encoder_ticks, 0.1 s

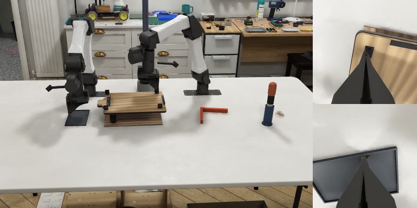R joints -5 -1 129 53 91 -96, 299 -370 22, -2 -2 -100, -100 0 2, 0. L joints 59 16 89 75 89 -29, 237 47 109, -1 -1 -100, 100 4 -1, 0. Camera 1876 -40 835, -90 5 -44, 5 100 0
1986,2032,3521,2649,3086,961,0,2716,2230,3059,2899,3065,1716,0

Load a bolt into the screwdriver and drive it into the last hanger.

2002,2032,3521,2649,3088,974,0,2716,2231,3059,2899,3065,1716,0
